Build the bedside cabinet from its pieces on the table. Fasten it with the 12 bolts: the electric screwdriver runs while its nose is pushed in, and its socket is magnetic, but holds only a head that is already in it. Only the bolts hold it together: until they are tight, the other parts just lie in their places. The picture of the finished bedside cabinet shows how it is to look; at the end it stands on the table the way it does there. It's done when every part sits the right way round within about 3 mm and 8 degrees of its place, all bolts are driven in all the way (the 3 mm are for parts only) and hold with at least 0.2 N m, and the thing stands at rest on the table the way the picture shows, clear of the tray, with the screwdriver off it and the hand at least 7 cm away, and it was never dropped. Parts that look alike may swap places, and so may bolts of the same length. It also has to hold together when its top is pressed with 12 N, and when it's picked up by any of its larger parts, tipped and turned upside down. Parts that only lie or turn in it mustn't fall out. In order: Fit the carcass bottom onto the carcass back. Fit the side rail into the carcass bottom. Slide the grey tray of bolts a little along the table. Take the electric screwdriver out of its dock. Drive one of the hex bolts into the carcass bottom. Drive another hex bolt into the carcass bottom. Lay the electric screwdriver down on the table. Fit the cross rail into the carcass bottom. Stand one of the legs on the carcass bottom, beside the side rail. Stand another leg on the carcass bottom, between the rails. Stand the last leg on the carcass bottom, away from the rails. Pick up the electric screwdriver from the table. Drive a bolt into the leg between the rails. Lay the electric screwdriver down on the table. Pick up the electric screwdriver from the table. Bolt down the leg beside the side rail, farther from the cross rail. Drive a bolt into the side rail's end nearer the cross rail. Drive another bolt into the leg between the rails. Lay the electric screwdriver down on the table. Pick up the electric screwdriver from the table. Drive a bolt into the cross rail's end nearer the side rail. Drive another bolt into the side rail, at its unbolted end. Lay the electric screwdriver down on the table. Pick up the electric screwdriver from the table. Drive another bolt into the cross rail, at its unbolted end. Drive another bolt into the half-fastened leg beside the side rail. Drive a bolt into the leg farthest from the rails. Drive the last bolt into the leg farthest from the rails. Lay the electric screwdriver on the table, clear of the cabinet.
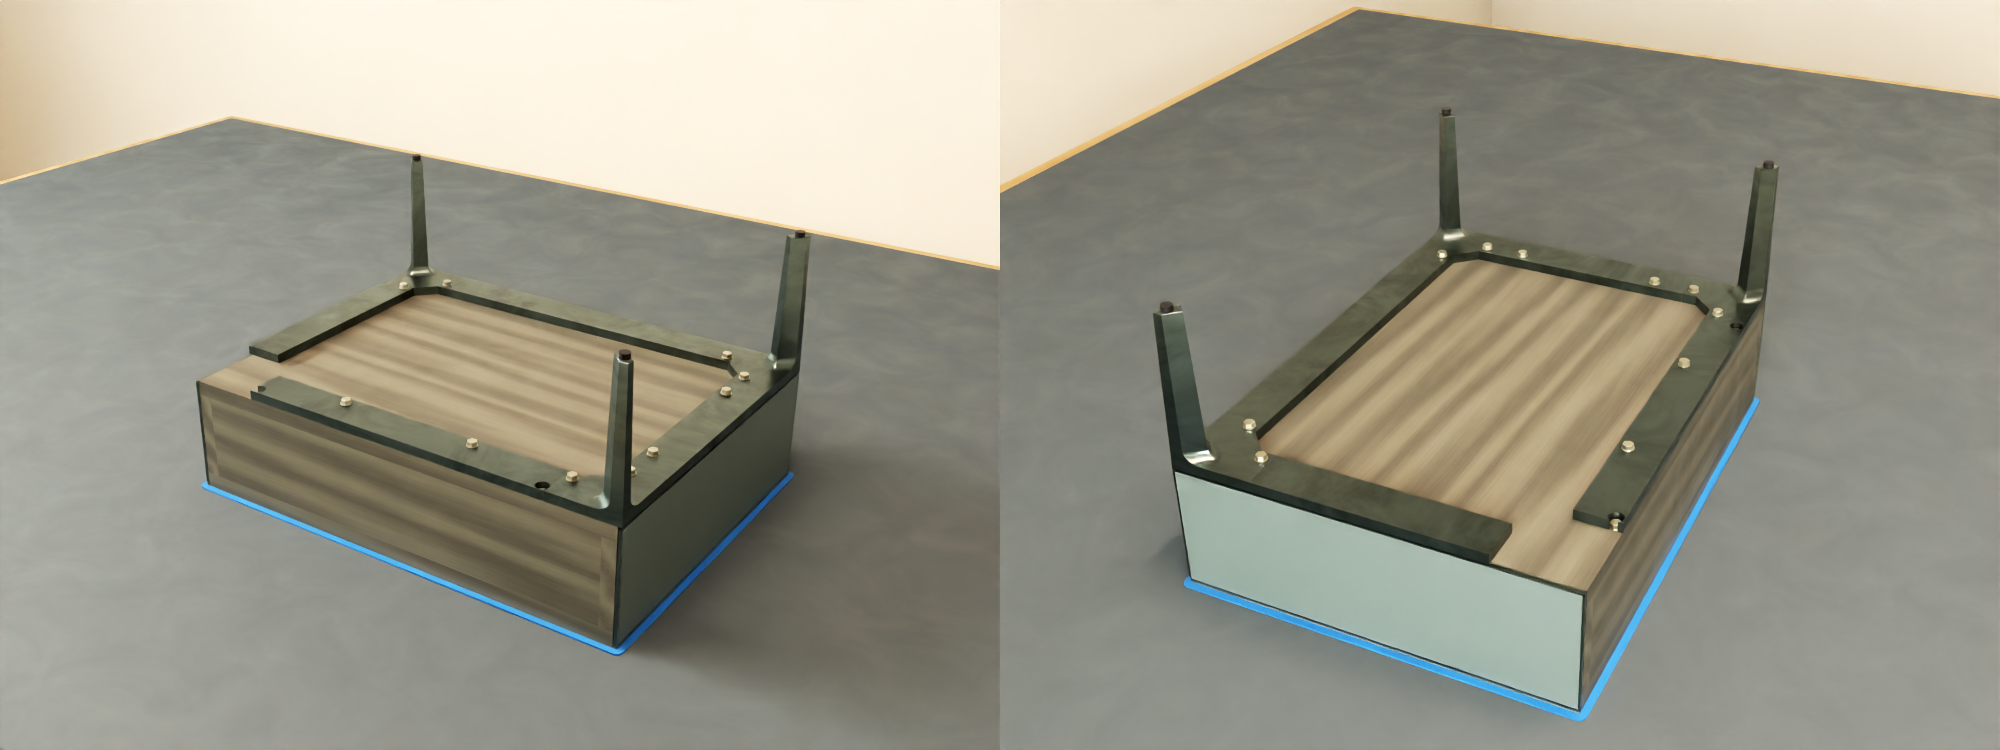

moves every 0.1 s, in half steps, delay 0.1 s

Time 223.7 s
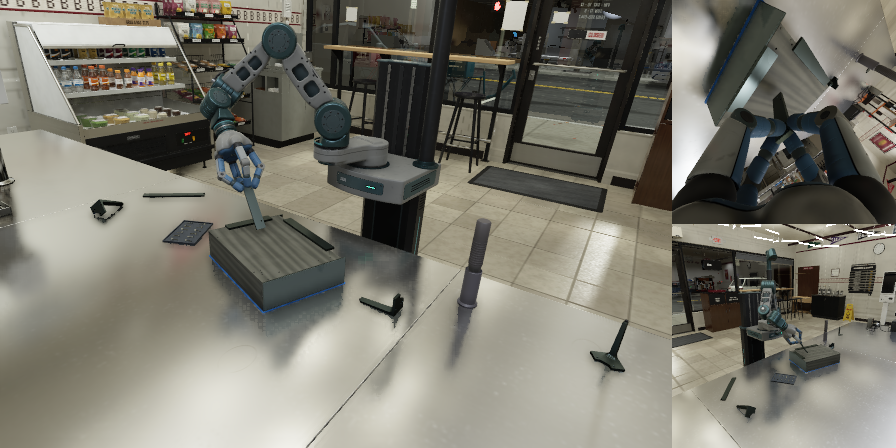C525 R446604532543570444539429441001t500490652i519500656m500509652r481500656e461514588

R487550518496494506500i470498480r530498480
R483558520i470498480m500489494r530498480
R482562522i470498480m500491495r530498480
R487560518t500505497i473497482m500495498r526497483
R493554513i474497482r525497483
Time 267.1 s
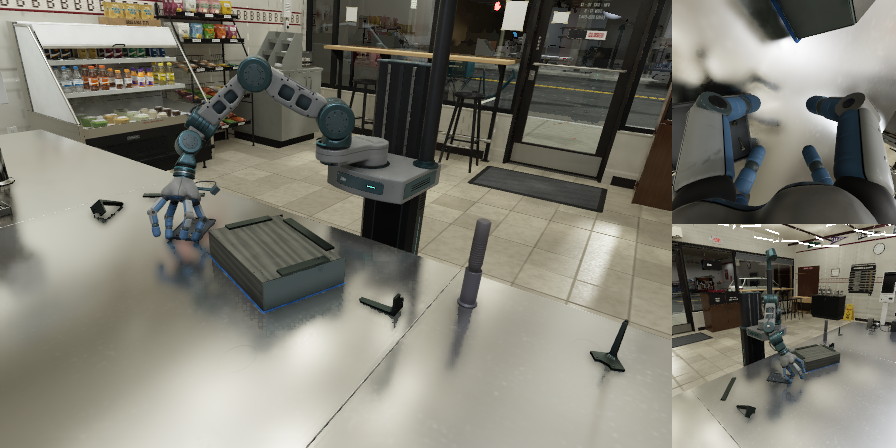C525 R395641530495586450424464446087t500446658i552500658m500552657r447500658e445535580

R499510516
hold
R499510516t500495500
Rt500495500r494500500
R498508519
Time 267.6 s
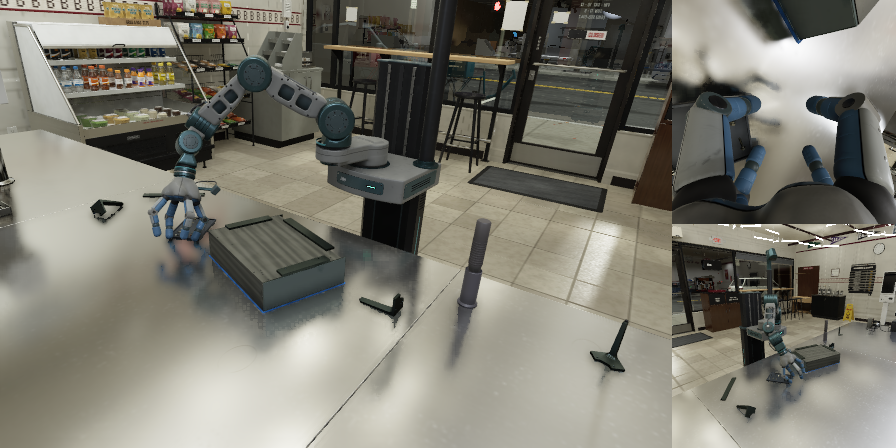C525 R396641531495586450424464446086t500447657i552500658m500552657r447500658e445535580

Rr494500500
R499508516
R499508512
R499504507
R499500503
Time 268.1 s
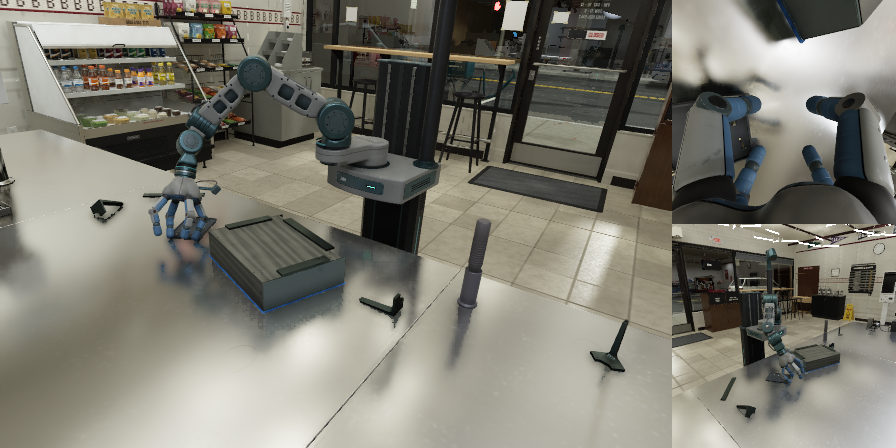C525 R396641532495586450424464446086t500447657i552500658m500552657r448500657e445535581

R499494498
R498482492
R496468488
R499458489t500505499i494500498m500494499r508500499
R501460493t500512499i486500497m500486498r518500498
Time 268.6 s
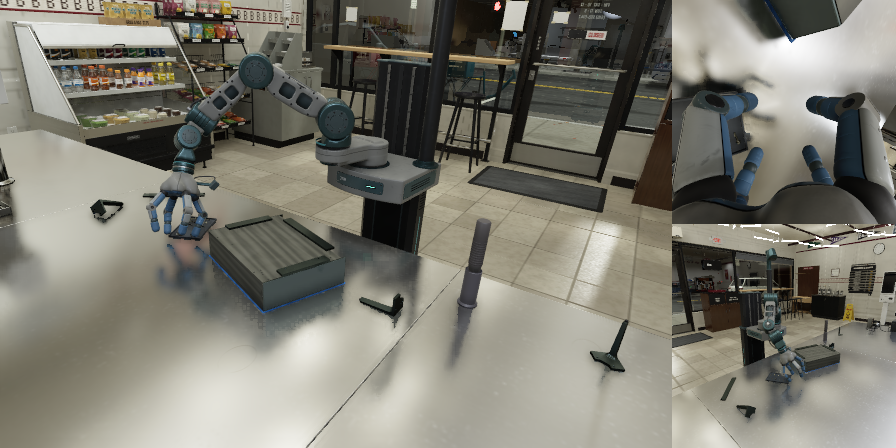C525 R395636530495587450424464446091t500442658i552500658m500552657r442500658e446533580

R502470495t500517497i479500495m500478495r525500495
R500482496t500500501i506500501m500506501r498500501
Rt500494501
R498498501
R499500503
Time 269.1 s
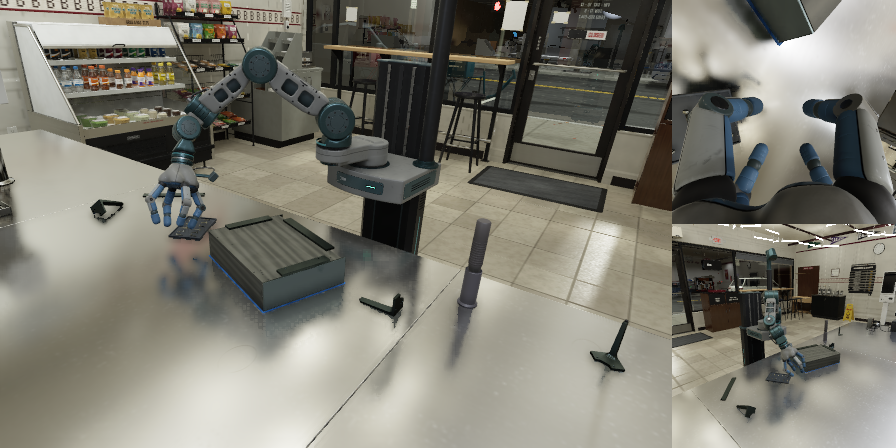C525 R395631529495587450424465446081t500449657i548500657m500549657r451500657e449529580

Rm500502500
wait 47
R500496500
R500490500
R502480499
R511468495500498500500
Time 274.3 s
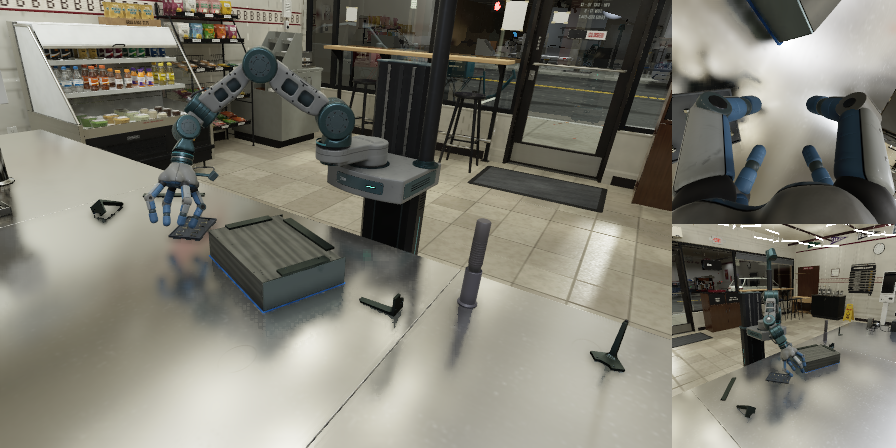C525 R395630529495587450424465446085t500448657i552500657m500552658r448500658e449529580

R523460488500494500500t500501500i498500500m500498500r502500499
R537456480502492499500t500505500i492500499m500492499r509500499
R551456472502490499500t500511498i484500497m500484497r517500496
R565464465502486499500t500515497i478500495m500478495r522500495
R577472462502482499500t500498501i505500501m500504501r495500501
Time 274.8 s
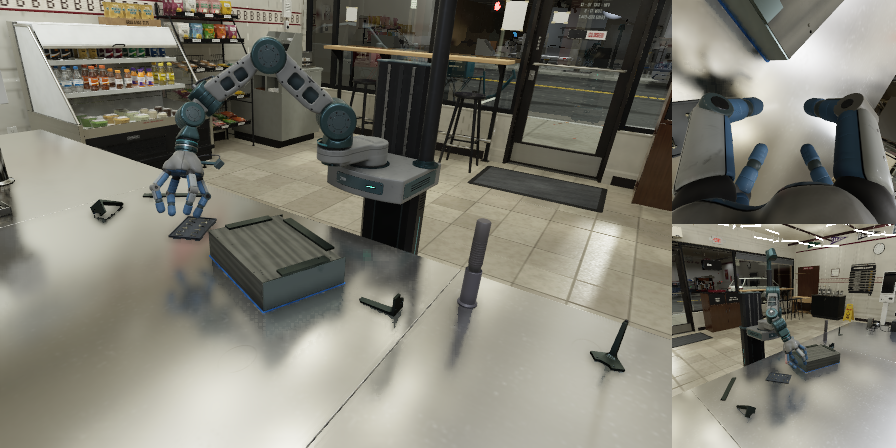C525 R403619525497587451427465442073t500453657i545500657m500545657r456500657e456521578

R583478456503482501500t500492502
R584480454503482501500i514500503
R583482452502482499500r493500501
R582484455502480499500
R583490456502480499500
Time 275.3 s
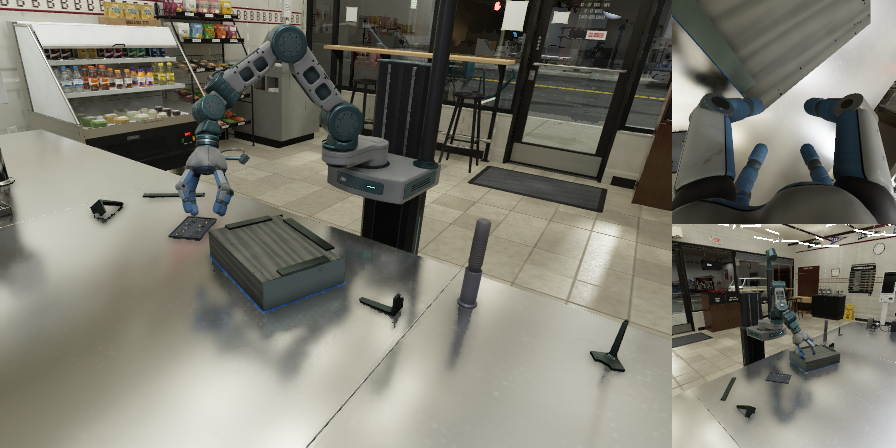C525 R427613512506588453438466429079t500451658i549500658m500549658r451500658e472512570

R584494458502482499500
R583492456501482497500
R584490454499482498500
R586494453500480500500
R586498453500480500500
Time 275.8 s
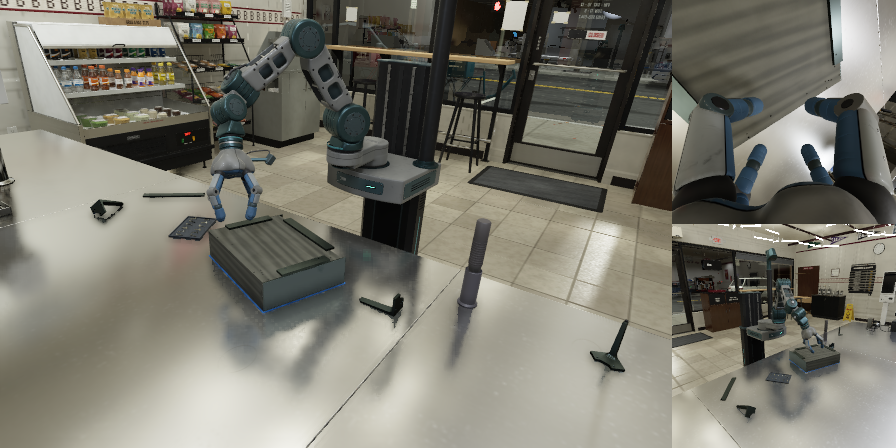C525 R447611501513588454450466420079t500450658i549500658m500549658r451500658e481510565

R586498453499482498500
R587500455499482498500
R590502457499482498500
R589504458499482498500
R586506457499482498500
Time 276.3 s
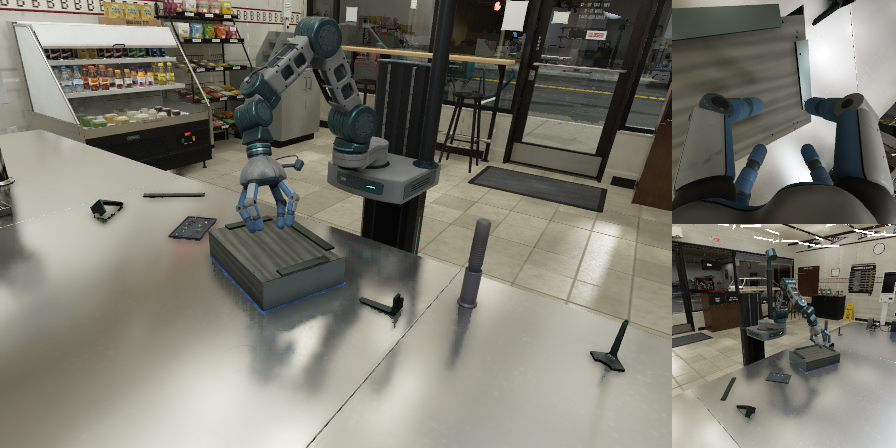C525 R471611488521588457464466413079t500450658i549500658m500549658r451500658e491508557

R583508456497482499500e535508467
R582510457497482499500
R577512462497482499500
R564510468497486499500
R551506477499490498500
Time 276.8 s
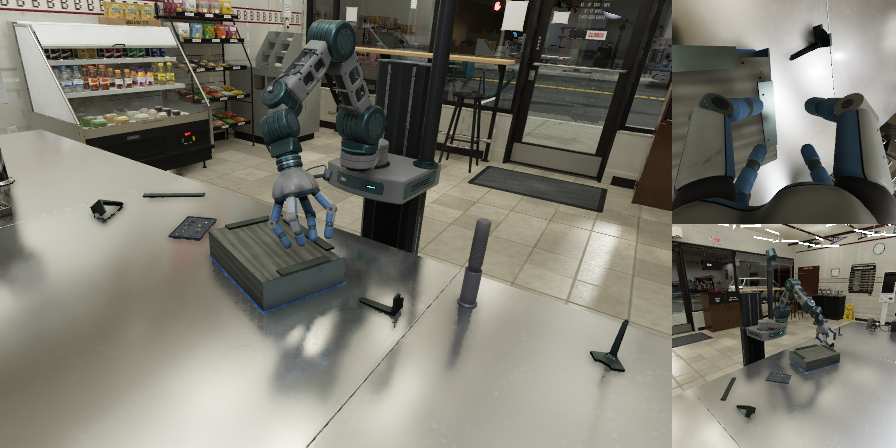C525 R495613476530587460480465408079t500450658i549500658m500549658r451500658e501511548

R535504485500492500500
R518502491
R506500495
hold
R500500500
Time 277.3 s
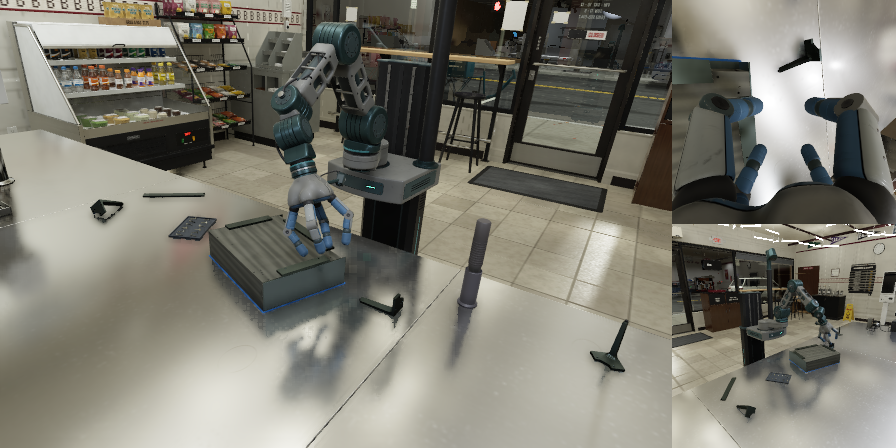C525 R501614473531587462484465408079t500450658i549500658m500549658r451500658e503511545

R500500500499500498500
hold
hold
hold
B495500500
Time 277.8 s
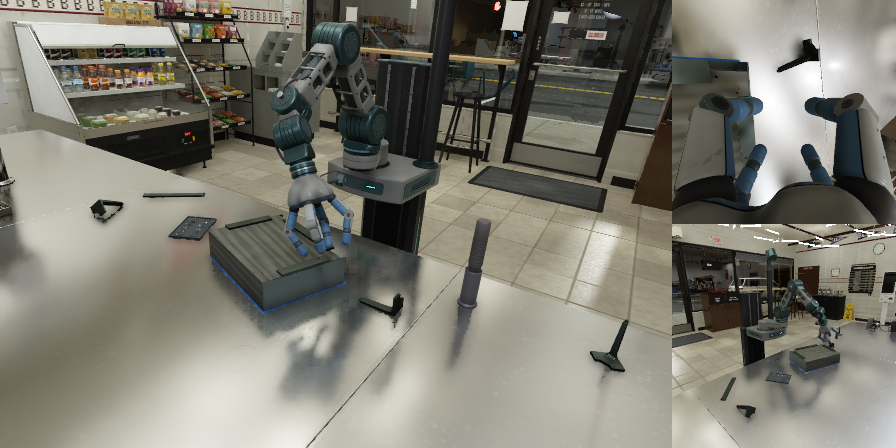C525 R501614473532587461484465408079t500450658i549500658m500549658r451500658e502511545

B482500500
R502498504 B466500499
R503496505 B457500499
B458500499
B467500499
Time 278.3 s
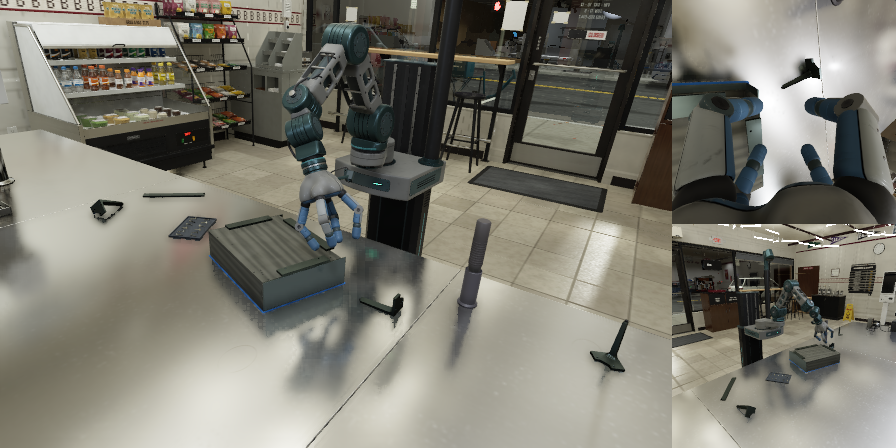C525 R510614485532586461484465408079t500450658i549500658m500549658r451500658e512511559

B482500500
R499502498 B494500503
R508504494500498500500 B496500510
R524500495500496500500 B491500520
R542496495500492500500 B486500530
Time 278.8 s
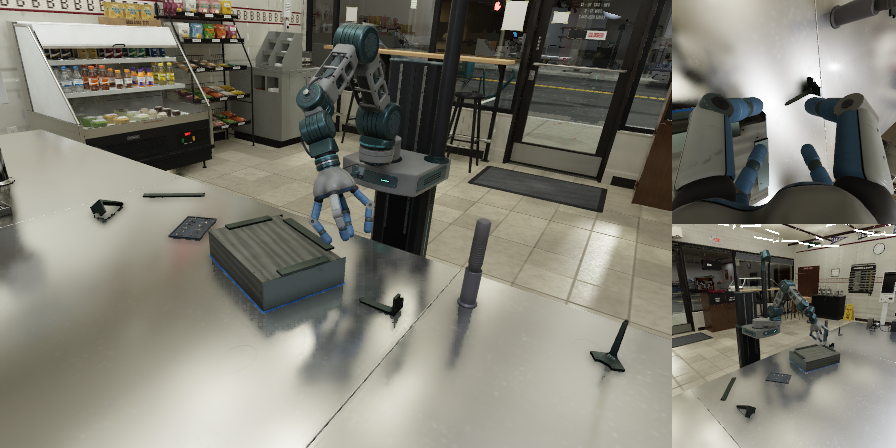C525 R516615490533586462485465408079t500450658i549500658m500549658r451500658e517511563

R547498492500492500500 B482499538
R545500491500492500500 B479499546
R545500496500492500500 B475499552
R539498498498494501500 B472498558
R534498501498494501500 B469498565
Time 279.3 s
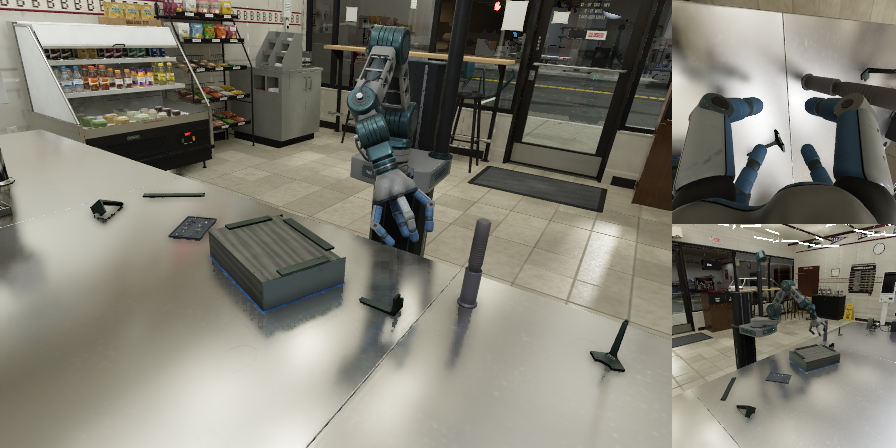C525 R558614494540586470506465407079t500450658i549500658m500549658r451500658e541511566

R536500505500494500500 B467498569
R529500504500494500500 B464498573
R522498505 B463497577
R520498508500496500500 B462497579
R517500507 B461497579
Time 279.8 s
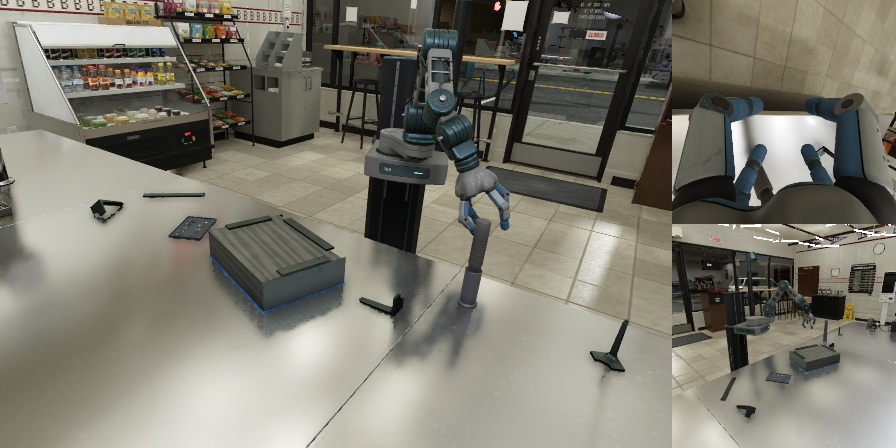C525 R616614519548586484536464414079t500450658i549500658m500549658r451500658e577511582

R505500502 B461497578
B462497578
R497500499 B464497575
R491500496 B465497572
R487500491500502500500 B467497568
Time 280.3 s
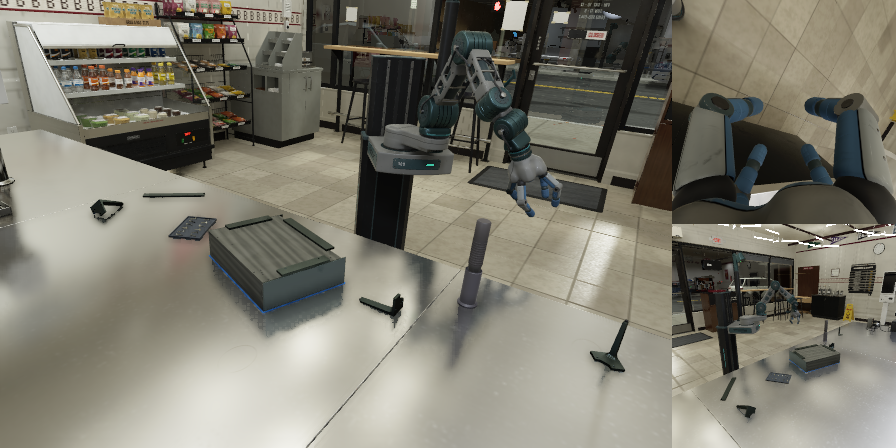C525 R667614568550587501563465431079t500450658i549500658m500549658r451500658e610511616

R483498488500504500500 B469498562
R480500483500504500500 B472498555
R475500477500506500500 B475498550
R477500476500506500500 B479499543
R476500474500506500500 B483499534
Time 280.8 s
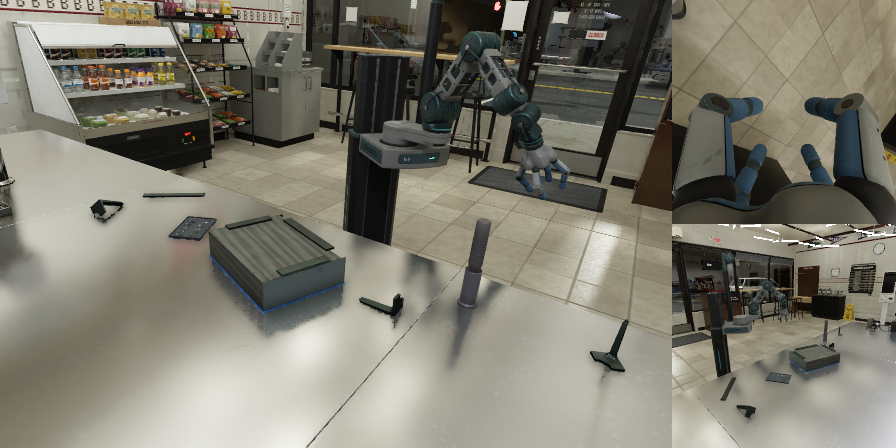C525 R684614602549587510574465443079t500450658i549500658m500549658r451500658e619511636

R473500469500506500500 B487499527
R473500469500506500500 B492499519
R472500467500508500500 B496499510
R470500466500508500500 B499499502
R471500468500508500500 B500499496
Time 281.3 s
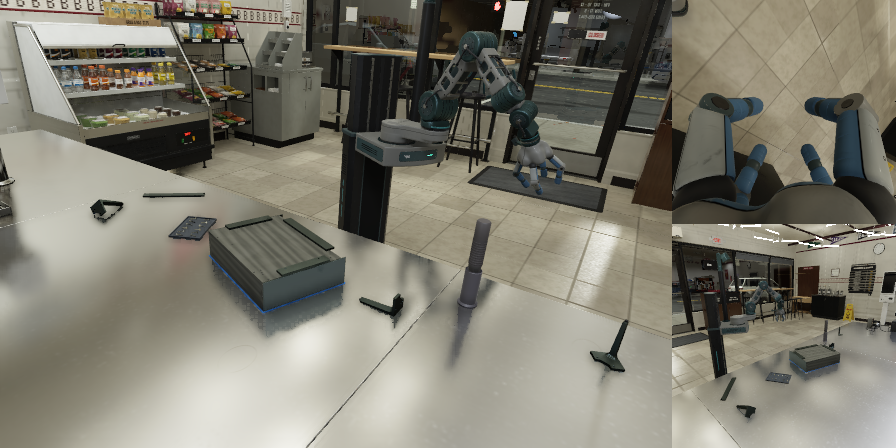C525 R684614610549587511576465445079t500450658i549500658m500549658r451500658e619511644

R475500472500506500500 B500499490
R477500476500506500500 B500499484
R478500478500506500500 B500499478
R478500478500506500500 B500499473
R479500479500504500500 B500499468
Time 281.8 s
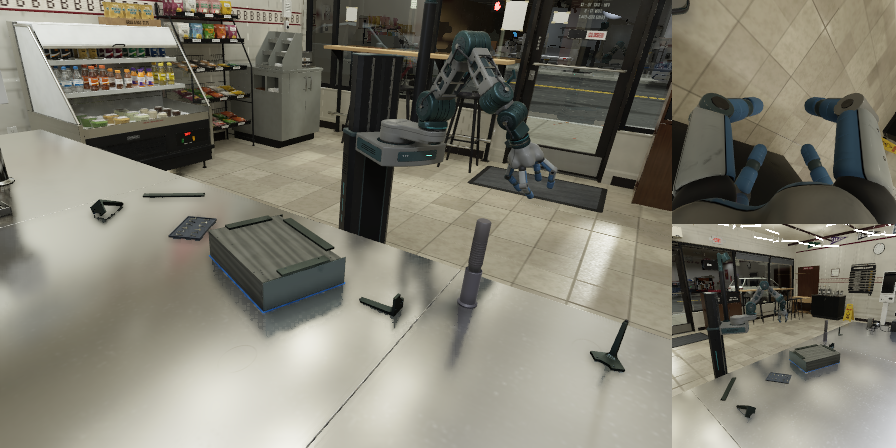C525 R672614598549587506569465437079t500450658i549500658m500549658r451500658e611511638

R478500482500504500500 B500499463
R479500484500506500500 B500499458
R479500486 B500499454
R479500486500504500500 B500499450
R480500487500504500500 B500499445
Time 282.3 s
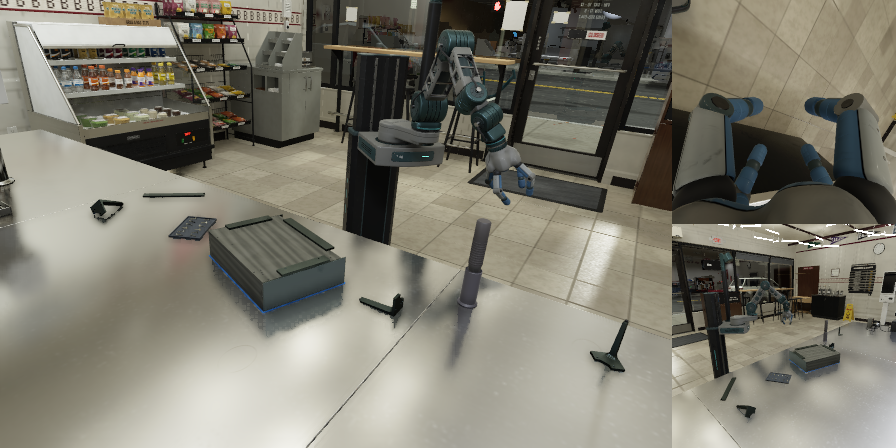C525 R647614579550587496556465425079t500450658i549500658m500549658r451500658e596511630

R479498488500504500500 B500499440
R478498491500504500500 B499499437
R480500492500504500500 B499499434
R482500495500504500500 B499499430
R481500494500504500500 B500499427
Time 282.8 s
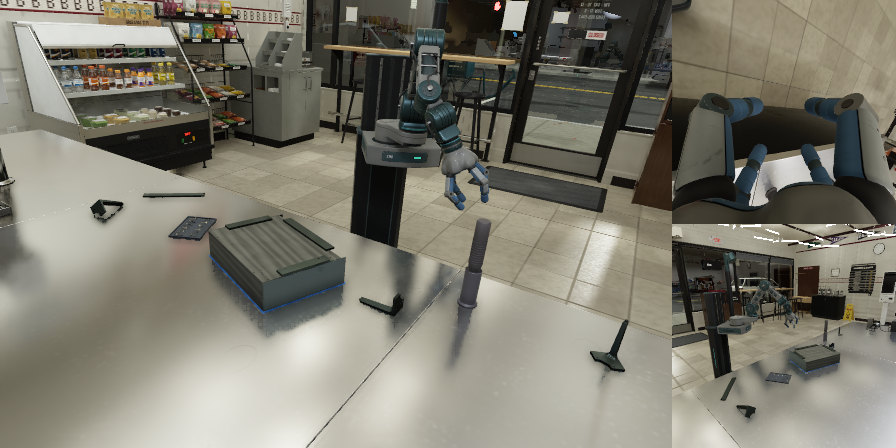C525 R607614562547587483534465413079t500450658i549500658m500549658r451500658e572511625

R483500497 B500499424
R484500499499502498500 B499499423
R487500500499502498500 B499499421
R489500501500504500500 B499499418
R487500500 B499499416
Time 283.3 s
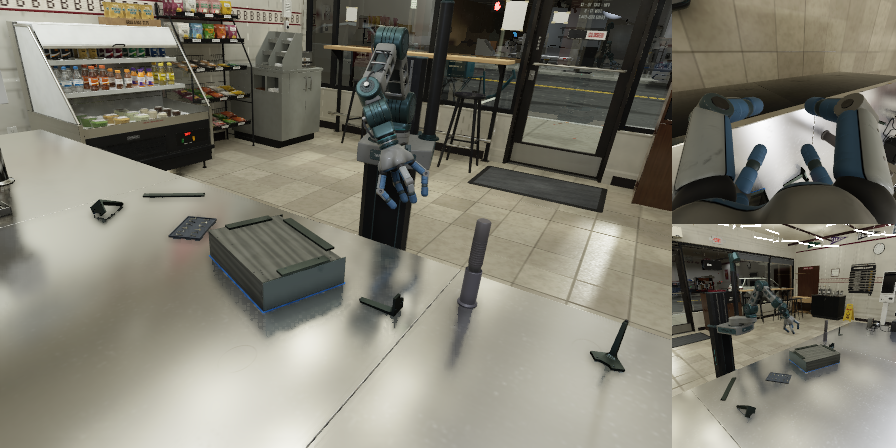C525 R550614556539586468501464407079t500450658i549500658m500549658r451500658e537511628

R490500503 B499499416
R492498502 B499499415
R496500500500502500500 B499499415
R496500502 B498499415
B498498415
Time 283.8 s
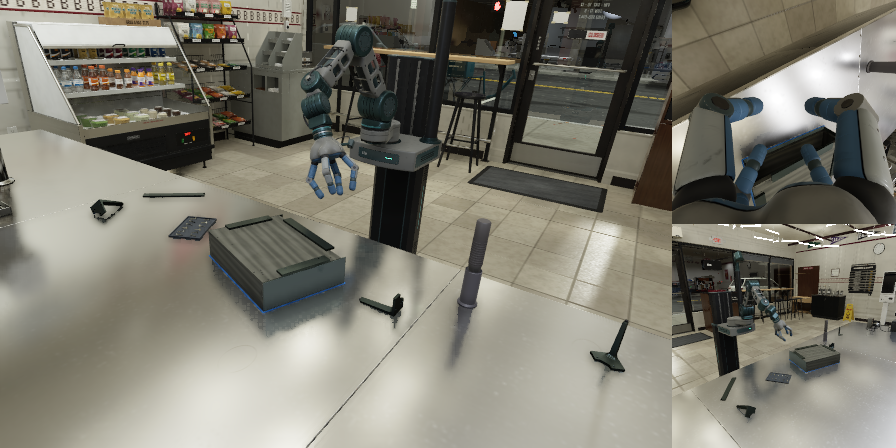C525 R502614567527587458473465410079t500450658i549500658m500549658r451500658e514511638

B499498415
B499498417
R503500496500498500500 B499498419
R509498496 B499498420
R506500495 B499498422
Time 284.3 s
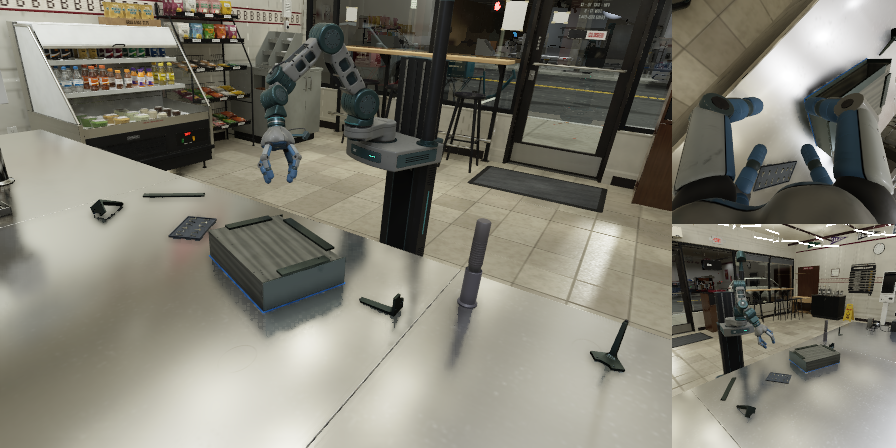C525 R455614596511587451444465425079t500450658i549500658m500549658r451500658e488511662

R508500494500498500500 B499498425
R509500491 B499498428
R509500491500498500500 B499498431
R510500488500498500500 B499498434
R509498487500496500500 B499498438
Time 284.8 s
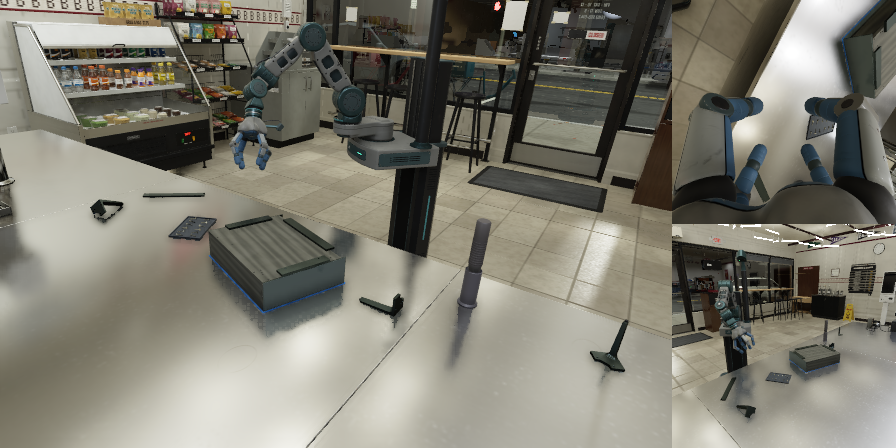C525 R430614625499587450428465441079t500450658i549500658m500549658r451500658e478511678

R508500485 B500498442
R510500484500496500500 B500498446
R511500481 B499498451
R512498479500496500500 B499498455
R510500479500496500500 B499498458
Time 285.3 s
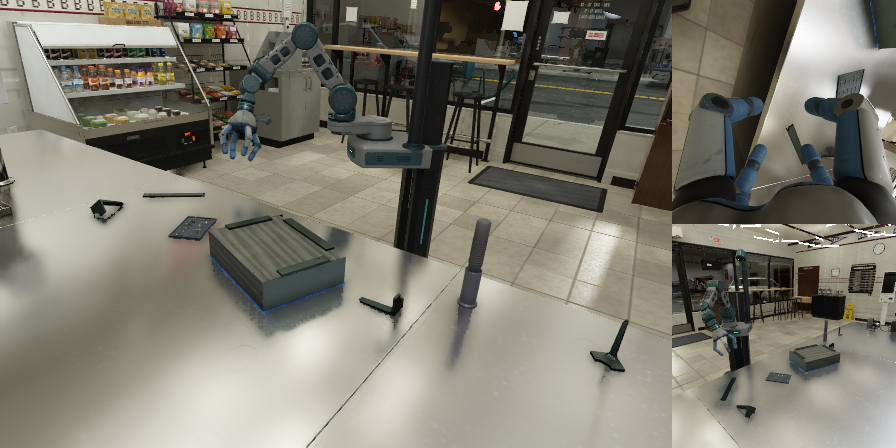C525 R415614652490587451418465455079t500450658i549500658m500549658r451500658e473511695

R506500481500496500500 B500498464
R509500478500496500500 B500498470
R510500475500494500500 B499498476
R511500472500494500500 B498498481
R510498475500496500500 B498498484
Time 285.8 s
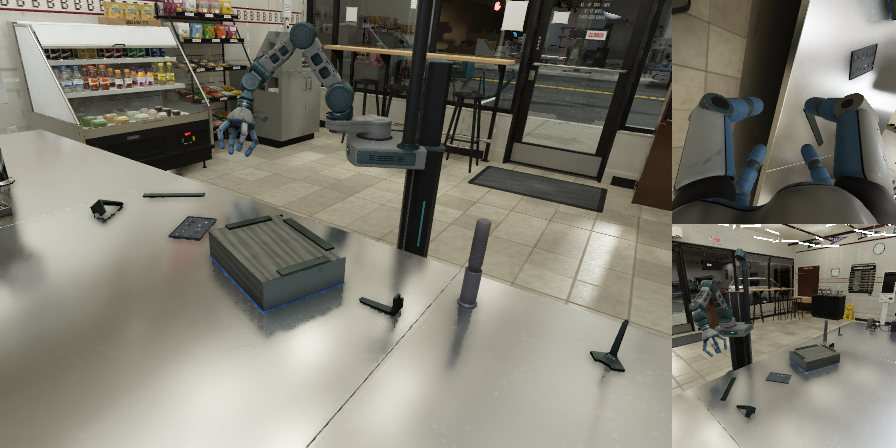C525 R409614666485587452414465463079t500450658i549500658m500549658r451500658e470511704

R508500476500496500500 B499498489
R508500476500496500500
R507500474500496500500
R508498476500496500500
R505500487
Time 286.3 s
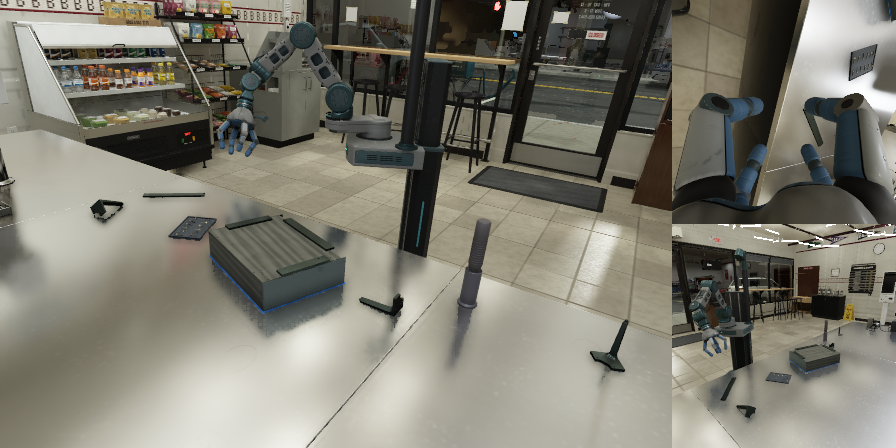C525 R410614664486587452414465462079t500450658i549500658m500549658r451500658e471511704

R503500496500498500500
hold
hold
R498500501
hold
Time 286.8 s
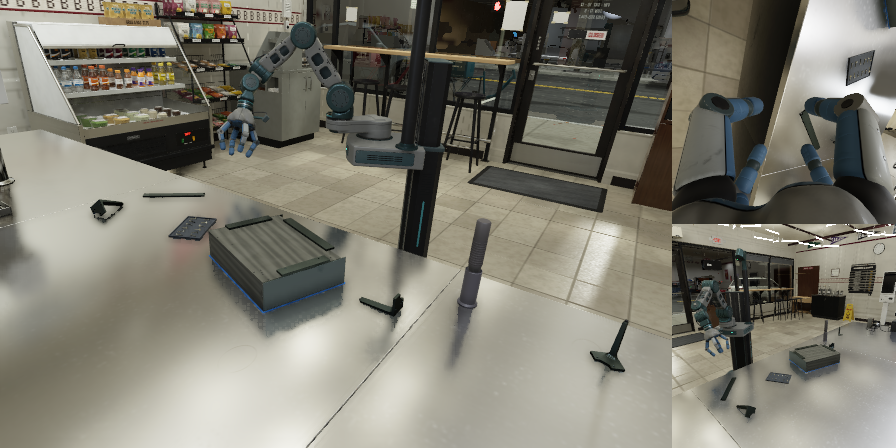C525 R411614662487587452415465460079t500450658i549500658m500549658r451500658e471511703

hold
hold
B500500500
R501500497 B502500504
R504500489500498500500 B507500513
R511500472500494500500 B513500525
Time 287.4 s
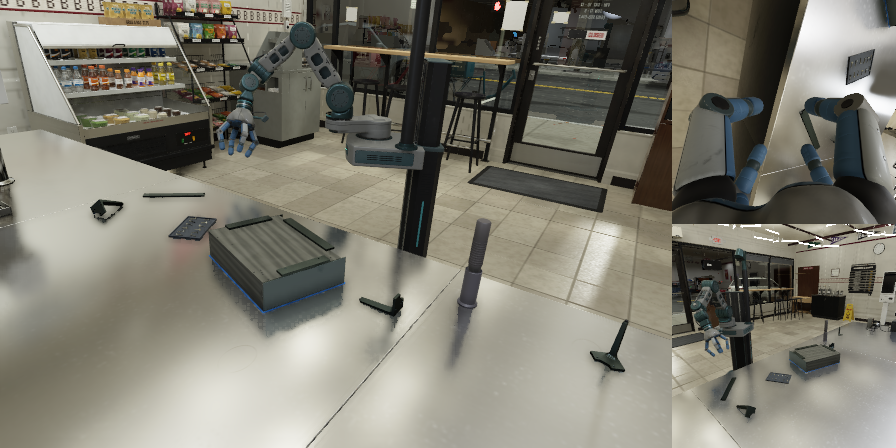C525 R410614662487587452415465460079t500450658i549500658m500549658r451500658e470511703

R517502454500490500500 B519501539
R523500444500490500500 B525502552
R528500444500490500500 B530502562
R527500451500490500500 B535503569
R525500461500490500500 B539504576
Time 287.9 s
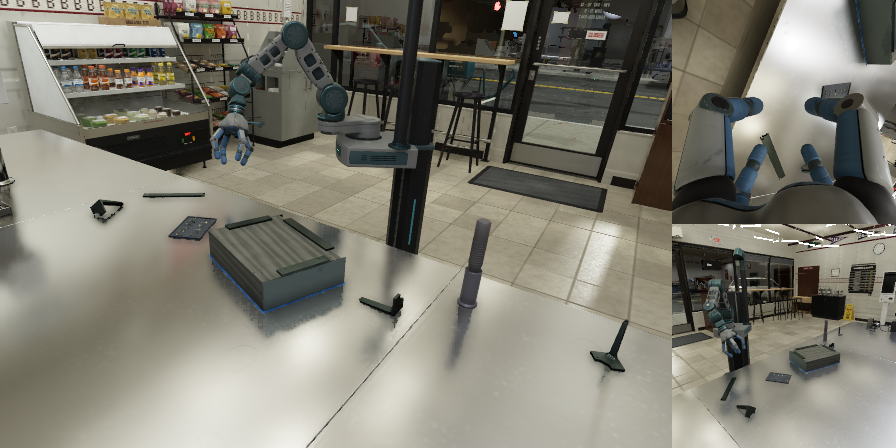C525 R413614628498587450426465442079t500450658i549500658m500549658r451500658e463511686

R523500466500492500500 B543505581
R522500476500494500500 B545505583
R515500486 B547505584
R508500494500498500500 B548506583
B548506582
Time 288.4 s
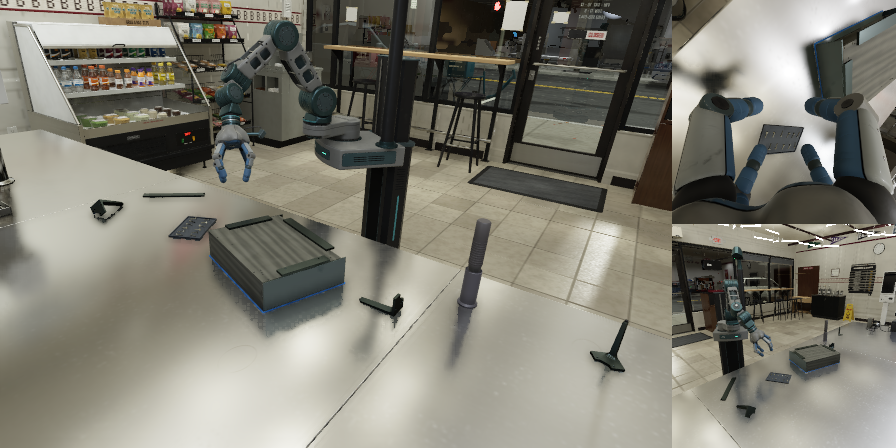C525 R430614577517587453454465419079t500450658i549500658m500549658r451500658e454511646

R498500501 B546506578
R490500507500502500500 B544505572
R482500509500504500500 B542505566
R476500510500506500500 B539504560
R474500511500506500500 B534504553
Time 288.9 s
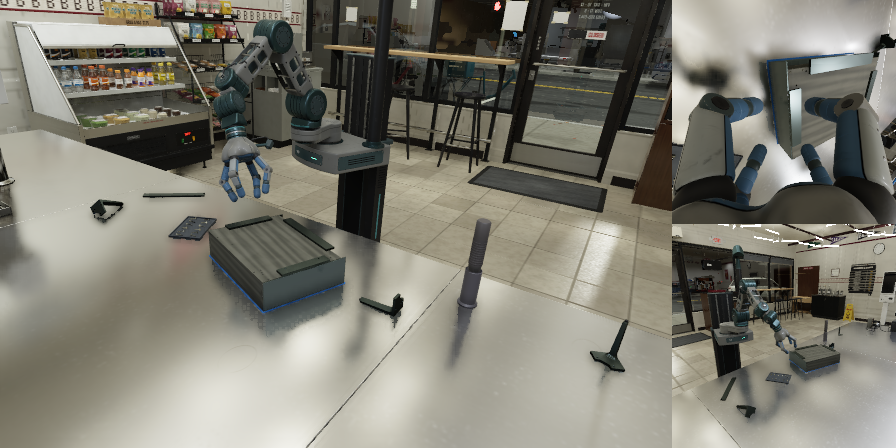C525 R446614546528587459475465410079t500450658i549500658m500549658r451500658e453511622

R469498513500506500500 B529503545
R466498512500506500500 B524503536
R459500512500508500500 B519503526
R457500512500508500500 B512502517
R453498514500510500500 B506502507
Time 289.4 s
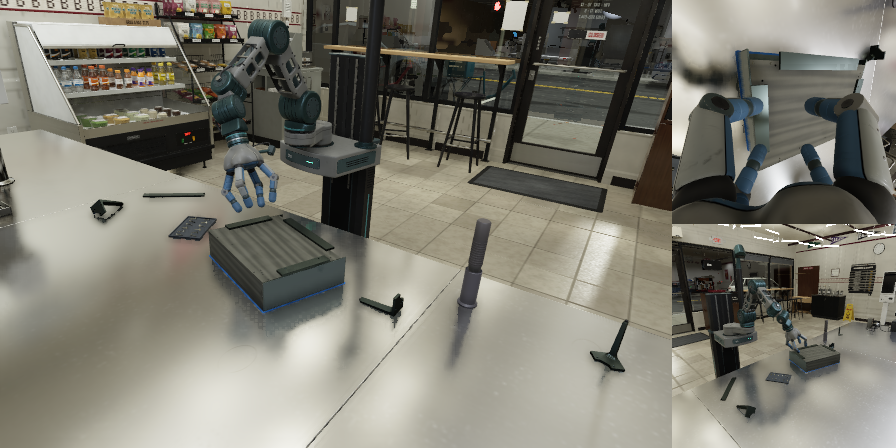C525 R451614532532587462483465408079t500450658i549500658m500549658r451500658e452511605

R456498515500510500500
R468500512
R481500507498502501500
hold
R498500501500502500500
